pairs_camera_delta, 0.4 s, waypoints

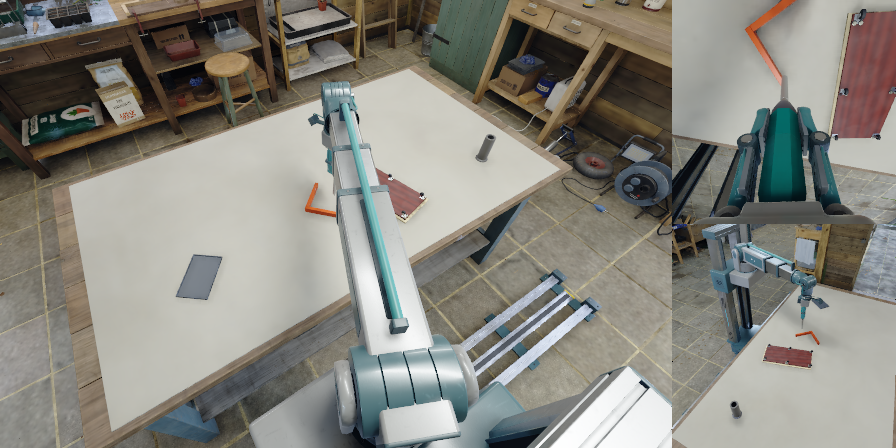R 0 -178 1001, 0 64 77, 68 -57 47, 28. Base. Camera 902, 0 -61 -79

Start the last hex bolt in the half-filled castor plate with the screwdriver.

position x=+107 y=-19 z=+30 rotation rx=+0.7 ry=-0.2 rz=+0.1 grip=-28 | base forward=+0 left=+0 turn_left=+0.0
